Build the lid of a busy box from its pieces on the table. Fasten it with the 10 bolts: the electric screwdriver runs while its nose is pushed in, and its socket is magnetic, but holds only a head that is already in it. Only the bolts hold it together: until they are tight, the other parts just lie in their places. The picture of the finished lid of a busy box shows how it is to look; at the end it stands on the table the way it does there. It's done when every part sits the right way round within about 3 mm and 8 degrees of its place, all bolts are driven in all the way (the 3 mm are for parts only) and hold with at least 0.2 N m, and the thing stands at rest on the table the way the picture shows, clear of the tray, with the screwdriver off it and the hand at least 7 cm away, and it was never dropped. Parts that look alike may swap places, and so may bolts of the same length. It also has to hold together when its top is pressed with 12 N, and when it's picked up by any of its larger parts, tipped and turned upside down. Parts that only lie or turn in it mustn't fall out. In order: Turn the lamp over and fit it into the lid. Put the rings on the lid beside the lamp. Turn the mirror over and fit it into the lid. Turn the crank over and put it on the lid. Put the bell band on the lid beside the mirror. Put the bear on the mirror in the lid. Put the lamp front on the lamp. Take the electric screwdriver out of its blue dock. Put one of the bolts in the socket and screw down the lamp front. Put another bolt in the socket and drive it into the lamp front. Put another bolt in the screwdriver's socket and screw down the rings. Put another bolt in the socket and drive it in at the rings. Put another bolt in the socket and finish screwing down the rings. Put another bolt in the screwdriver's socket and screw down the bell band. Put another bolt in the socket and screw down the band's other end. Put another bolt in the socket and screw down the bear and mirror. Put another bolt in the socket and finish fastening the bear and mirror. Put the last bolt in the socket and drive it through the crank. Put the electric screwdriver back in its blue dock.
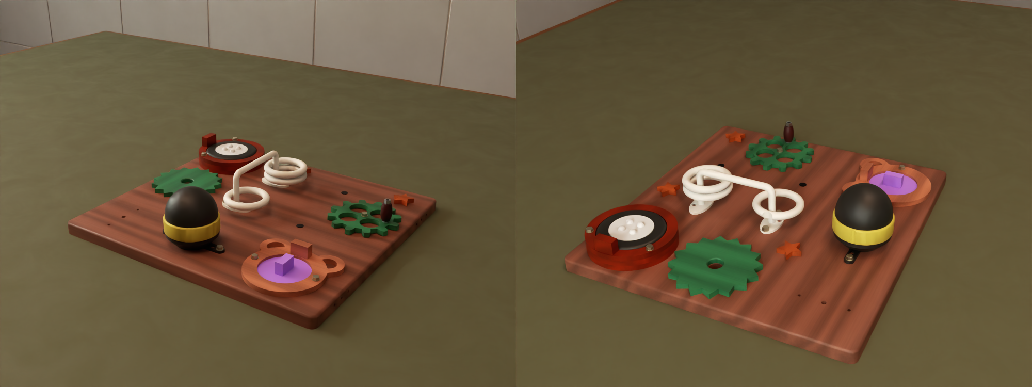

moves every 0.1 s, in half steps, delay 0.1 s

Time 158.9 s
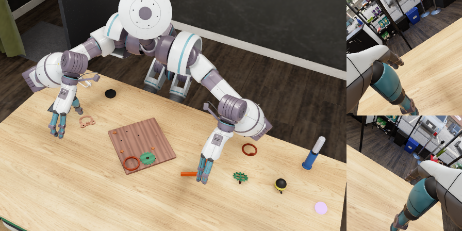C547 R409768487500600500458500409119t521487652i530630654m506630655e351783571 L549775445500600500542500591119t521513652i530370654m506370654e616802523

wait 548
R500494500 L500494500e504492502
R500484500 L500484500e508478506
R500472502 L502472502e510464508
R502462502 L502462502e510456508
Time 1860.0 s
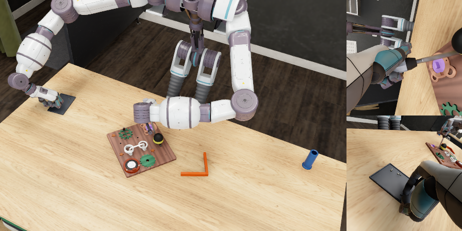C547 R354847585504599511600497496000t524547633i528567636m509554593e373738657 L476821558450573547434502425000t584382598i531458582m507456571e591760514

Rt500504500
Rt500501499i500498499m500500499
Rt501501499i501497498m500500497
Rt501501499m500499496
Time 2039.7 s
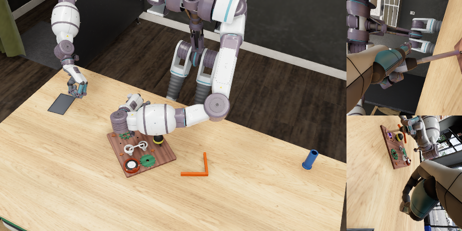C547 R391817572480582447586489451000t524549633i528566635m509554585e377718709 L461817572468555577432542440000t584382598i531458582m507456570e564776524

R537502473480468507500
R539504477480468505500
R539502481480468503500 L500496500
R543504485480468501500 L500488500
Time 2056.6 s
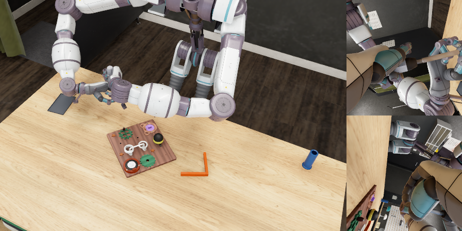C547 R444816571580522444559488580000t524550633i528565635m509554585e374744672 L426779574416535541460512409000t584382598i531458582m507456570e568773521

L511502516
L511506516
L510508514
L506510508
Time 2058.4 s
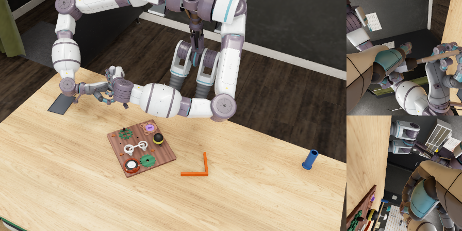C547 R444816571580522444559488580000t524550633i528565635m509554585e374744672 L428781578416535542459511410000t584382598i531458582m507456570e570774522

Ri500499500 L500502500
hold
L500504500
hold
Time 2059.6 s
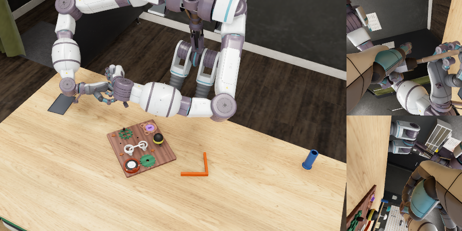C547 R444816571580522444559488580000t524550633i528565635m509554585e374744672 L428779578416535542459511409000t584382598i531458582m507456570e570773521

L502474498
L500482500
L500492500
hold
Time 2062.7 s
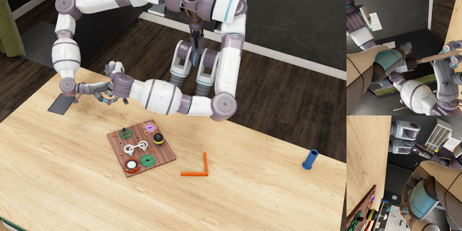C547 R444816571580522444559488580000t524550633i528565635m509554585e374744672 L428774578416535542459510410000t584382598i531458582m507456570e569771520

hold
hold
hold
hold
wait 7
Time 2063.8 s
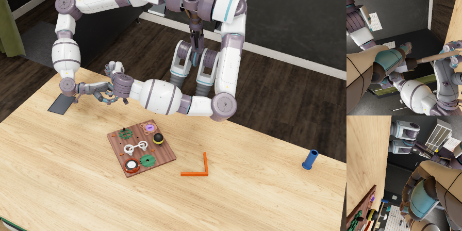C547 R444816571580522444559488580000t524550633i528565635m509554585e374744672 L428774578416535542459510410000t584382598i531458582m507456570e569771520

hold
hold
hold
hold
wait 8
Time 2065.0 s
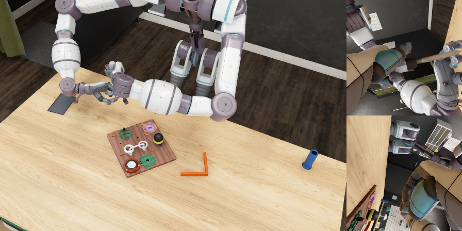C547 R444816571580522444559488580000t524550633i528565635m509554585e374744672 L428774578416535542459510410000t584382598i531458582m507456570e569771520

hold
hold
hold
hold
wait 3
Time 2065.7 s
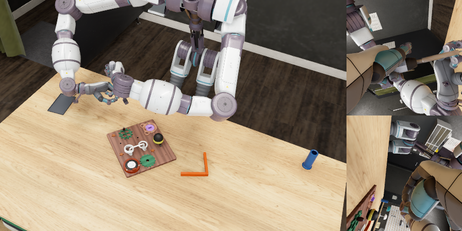C547 R444816571580522444559488580000t524550633i528565635m509554585e374744672 L428774578416535542459510410000t584382598i531458582m507456570e569771520

hold
hold
hold
hold
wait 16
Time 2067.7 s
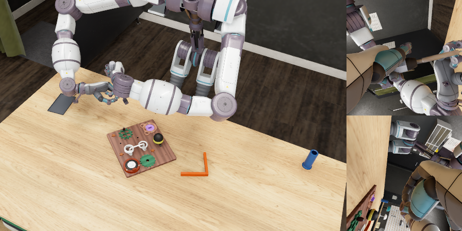C547 R444816571580522444559488580000t524550633i528565635m509554585e374744672 L428774578416535542459510410000t584382598i531458582m507456570e569771520

hold
hold
hold
hold
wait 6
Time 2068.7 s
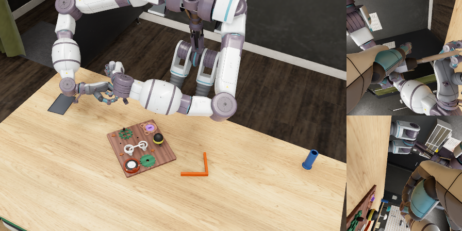C547 R444816571580522444559488580000t524550633i528565635m509554585e374744672 L428774578416535542459510410000t584382598i531458582m507456570e569771520

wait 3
R498502504 L502498492
R492504506 L507496480
R480504509504502502500 L513492460
R470502509506504504500 L520490443500498498500
R460500501514510508500 L522500429500490498500
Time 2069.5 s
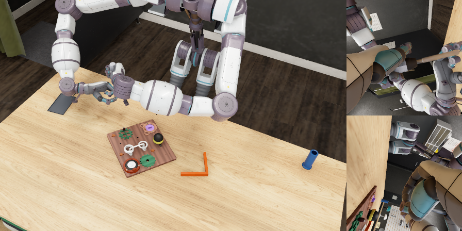C547 R441817572579524444560488579000t524550633i528565635m509554585e374743673 L430773572416535542459510409000t584382598i531458582m507456570e572770519

R452498486522516513500 L525516427500480498500
R447496476527520517500e494470504 L524530435500470500500
R447496472529520517500 L524536441500466500500
R447498472529520517500 L524538445500462500500
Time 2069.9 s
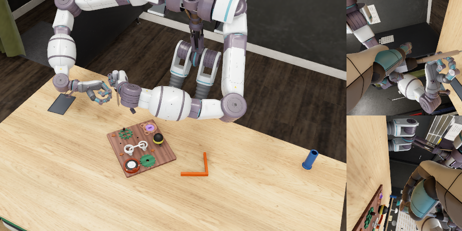C547 R430818569570540441569482570000t524550633i528565635m509554585e373738675 L434777558411535529473511404000t584382598i531458582m507456570e585771520

R449500474529520517500 L524542449500462498500
R449496472529520517500 L522544453498464500500
R447496470529522519500 L520544455498466500500
R447500470529522517500 L517550461500472500500
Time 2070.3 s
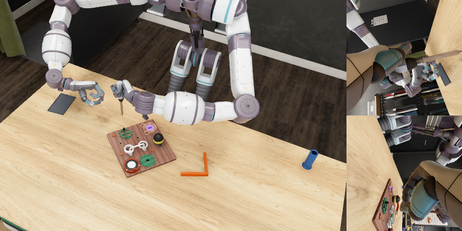C547 R419818564556560442581478555000t524550633i528565635m509554585e372734674 L438786546406535505498510401000t584382598i531458582m507456570e599774522

R445500470529520517500 L513554466500480498500
R445500470529520517500 L509558476500488498500
R447498470529520519500 L505554482
R451498470529520517500 L504550488
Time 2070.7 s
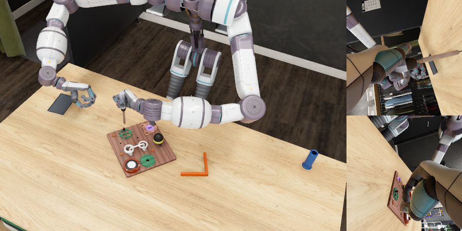C547 R409819558542575448589478540000t524550633i528565635m509554585e371732671 L441796540407535494510510401000t584382598i531458582m507456570e603777525

R457496467529520517500e495478464 L504540492
R465498467530522515500 L504528494
R475500469530520513500 L502516496
R483498469532520511500 L500504496
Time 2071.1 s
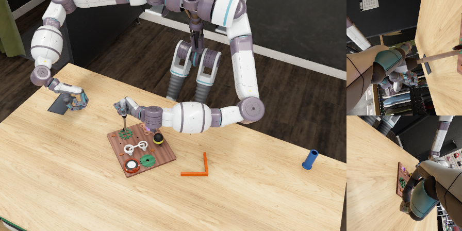C547 R398819552524590463596482520000t524550633i528565635m509554585e371728662 L442805538407535493511511401000t584382598i531458582m507456570e604782528

R491500470532520509500 L500502500
R505502468532520505500
R515500469532520503500
R525500469532518501500
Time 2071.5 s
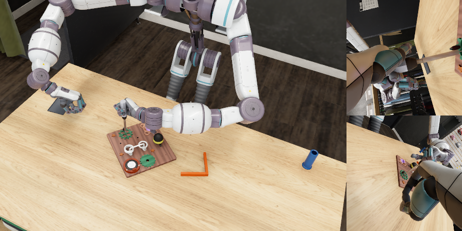C547 R397820546516597482599484502000t524550633i528565635m509554585e371727651 L441805537407535493511510401000t584382598i531458582m507456570e604783528

R535500469532518499500
R543502469532520497500
R549500468532522495500
R553498468532522493500e516496441
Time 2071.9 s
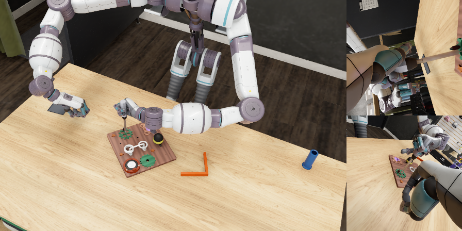C547 R404820541516599503598485485000t524550633i528565635m509554585e374727639 L441805537407535493511510401000t584382598i531458582m507456570e604782528

R557502470532520493500
R557500468532520493500
R557504470532520493500
R555502470532520493500
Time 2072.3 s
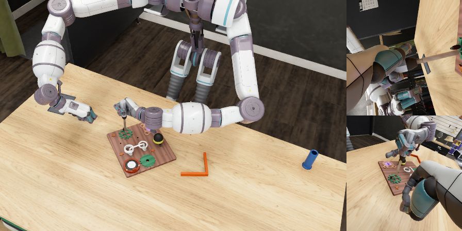C547 R416820535523595523593486467000t524550633i528565635m509554585e378727627 L441806537407535493511511401000t584382598i531458582m507456570e604782528

R555502472532520493500
R553506474532522493500
R549508474530522491500
R547514476530520491500
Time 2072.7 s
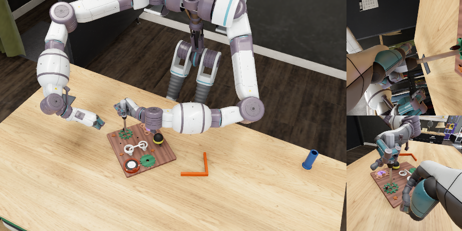C547 R428820530532586540587491451000t524550633i528565635m509554585e383730616 L441805537407535493511510401000t584382598i531458582m507456570e604782528

R543520477530520489500
R537528479530522487500
R533538483528522487500
R528548489527520485500
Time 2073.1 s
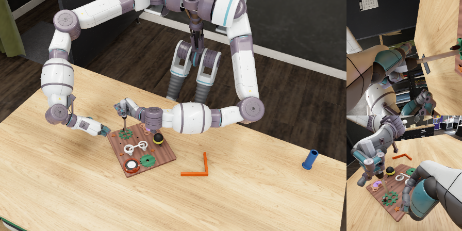C547 R436824526545572552578497437000t524550633i528565635m509554585e388737609 L441805537407535493511510401000t584382598i531458582m507456570e604782528

R526554497523520483500
R530554511516516487500
R535546523510512490500
R541530533e493512518
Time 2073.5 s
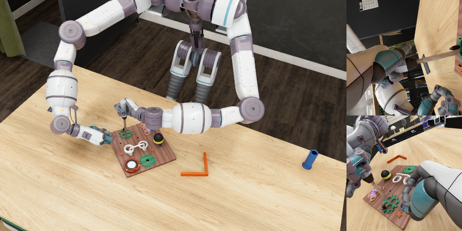C547 R443834526558559556569499428000t524550633i528565635m509554585e392747608 L441806537407535493511511401000t584382598i531458582m507456570e604782528

R541522537502502498500
R533512529
R519512521
R508506510
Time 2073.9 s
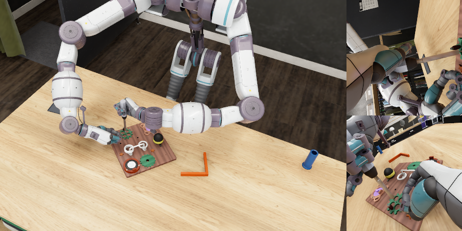C547 R451839533560557556568500427000t524550633i528565635m509554585e390747611 L442805537407535493511510401000t584382598i531458582m507456570e604782528

hold
hold
hold
hold
hold
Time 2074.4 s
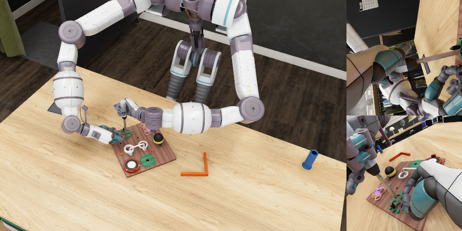C547 R451839534560557556568500427000t524550633i528565635m509554585e390747612 L441805537407535493511510401000t584382598i531458582m507456570e604782528

hold
hold
hold
hold
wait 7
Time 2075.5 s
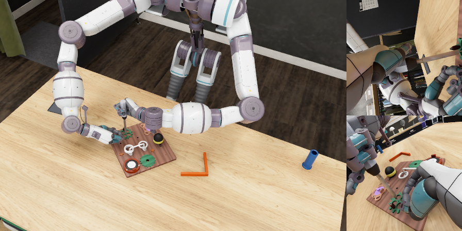C547 R451839534560557556568500427000t524550633i528565635m509554585e390747612 L441805537407535493511510401000t584382598i531458582m507456570e604782528

hold
hold
hold
hold
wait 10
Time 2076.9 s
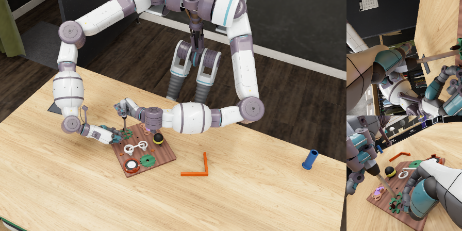C547 R451839534560557556568500427000t524550633i528565635m509554585e390747612 L441805537407535493511510401000t584382598i531458582m507456570e604782528

hold
hold
hold
hold
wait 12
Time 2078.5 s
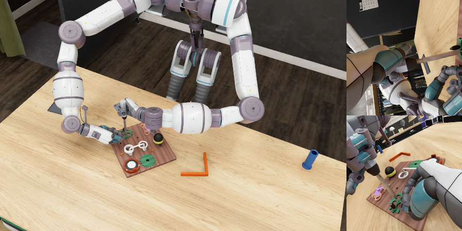C547 R451839534560557556568500427000t524550633i528565635m509554585e390747612 L441805537407535493511510401000t584382598i531458582m507456570e604782528

hold
hold
hold
hold
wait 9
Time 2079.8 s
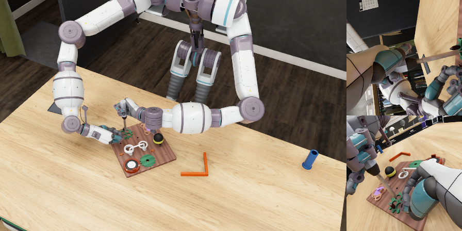C547 R451839534560557556568500427000t524550633i528565635m509554585e390747612 L441805537407535493511510401000t584382598i531458582m507456570e604782528

hold
hold
hold
hold
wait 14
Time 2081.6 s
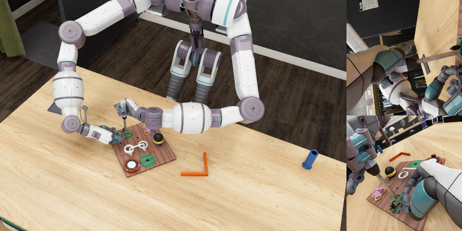C547 R451839534560557556568500427000t524550633i528565635m509554585e390747612 L441805537407535493511510401000t584382598i531458582m507456570e604782528

hold
hold
hold
hold
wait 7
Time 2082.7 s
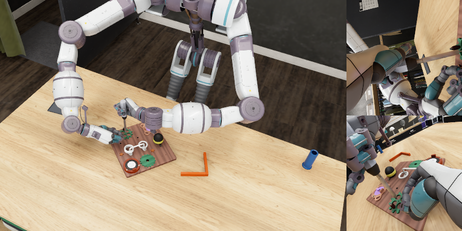C547 R451839534560557556568500427000t524550633i528565635m509554585e390747612 L441805537407535493511510401000t584382598i531458582m507456570e604782528

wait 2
L502502500
L502506500502500500500
L502510500
L502512502
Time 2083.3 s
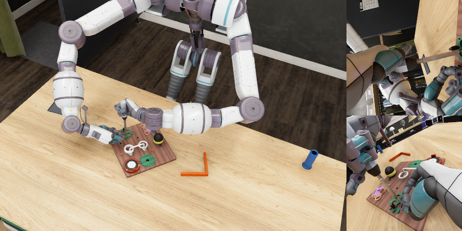C547 R451839534560557556568500427000t524550633i528565635m509554585e390747612 L442807537407535494511511401000t584382598i531458582m507456570e604783529

L502510502
L500506500
hold
hold
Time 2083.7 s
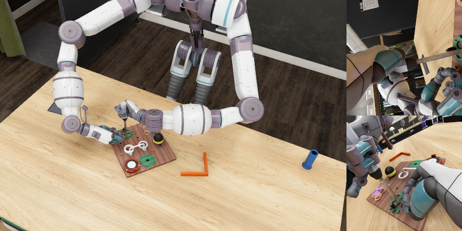C547 R451839534560557556568500427000t524550633i528565635m509554585e390747612 L442808537406535494511511401000t584382598i531458582m507456570e604784530

L502500500
L502500502
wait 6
L498500500
hold
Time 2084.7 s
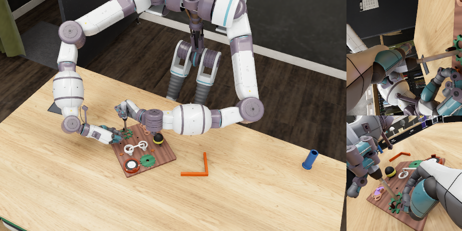C547 R451839534560557556568500427000t524550633i528565635m509554585e390747612 L442808537406535494511511401000t584382598i531458582m507456570e604784530

L500500500
L502500500
L502502500
hold
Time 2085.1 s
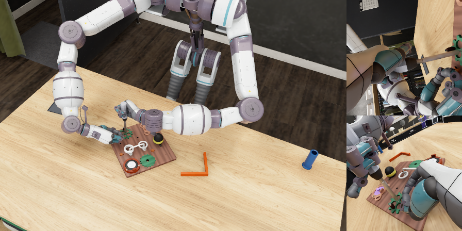C547 R451839534560557556568500427000t524550633i528565635m509554585e390747612 L442809537406535494511511401000t584382598i531458582m507456570e604784530

hold
hold
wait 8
L502500500498500500500
hold
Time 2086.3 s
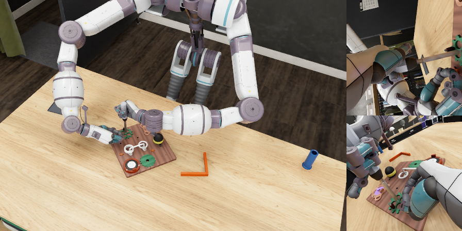C547 R451839534560557556568500427000t524550633i528565635m509554585e390747612 L442809537406535494511511401000t584382598i531458582m507456570e604784530

L502502500
L500504500
hold
L500502500
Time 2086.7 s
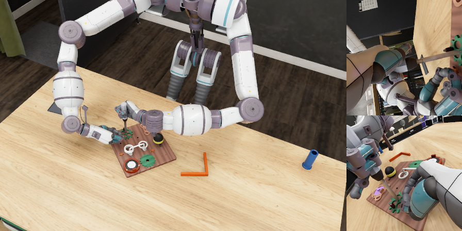C547 R451839534560557556568500427000t524550633i528565635m509554585e390747612 L442810537406534493511511401000t584382598i531458582m507456570e604785530

L500502500
hold
hold
hold
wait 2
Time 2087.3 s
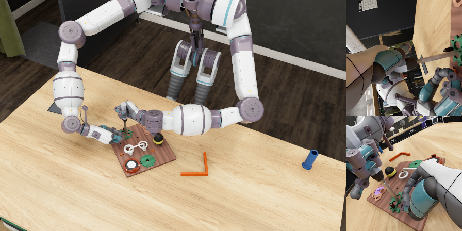C547 R451839534560557556568500427000t524550633i528565635m509554585e390747612 L442810537407535493511510401000t584382598i531458582m507456570e604784530

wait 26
L500500498
hold
L500498496
hold
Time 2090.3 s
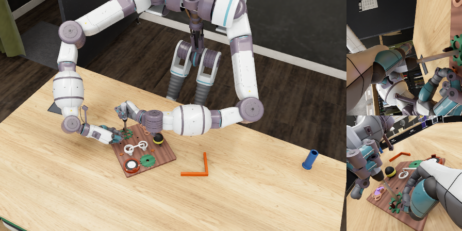C547 R451839534560557556568500427000t524550633i528565635m509554585e390747612 L442810537406535493511511401000t584382598i531458582m507456570e604785530

L498498496500500500500
hold
hold
L500500498
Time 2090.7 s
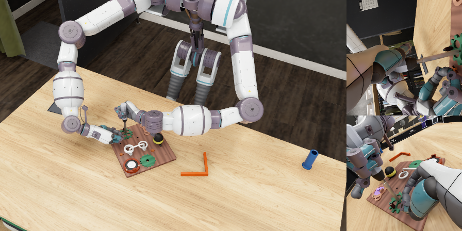C547 R451839534560557556568500427000t524550633i528565635m509554585e390747612 L442810537406535493511511401000t584382598i531458582m507456570e604785530

hold
L500500498
hold
hold
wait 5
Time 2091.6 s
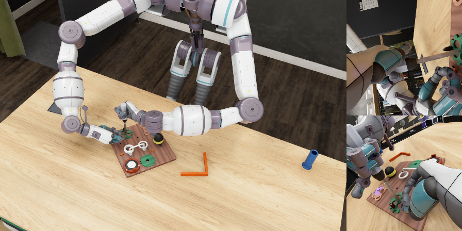C547 R451839534560557556568500427000t524550633i528565635m509554585e390747612 L442810537406535493511511401000t584382598i531458582m507456570e604785530

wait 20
L502500502
hold
L502502504
L500500504
hold
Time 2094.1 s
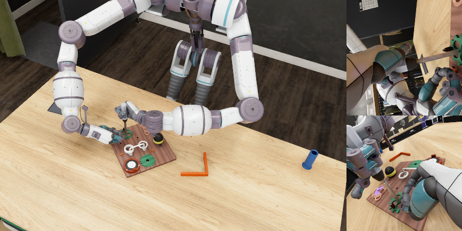C547 R451839534560557556568500427000t524550633i528565635m509554585e390747612 L442810537406535493511511401000t584382598i531458582m507456570e604785531

hold
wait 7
R502504500
R506508502500502502500
R512514508
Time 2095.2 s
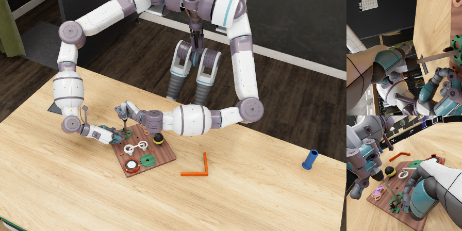C547 R452840534560557556568500427000t524550633i528565635m509554585e390747612 L442810537406535493511511401000t584382598i531458582m507456570e604785530

R514518510498504502500
R512520510
R506518506
R502512502
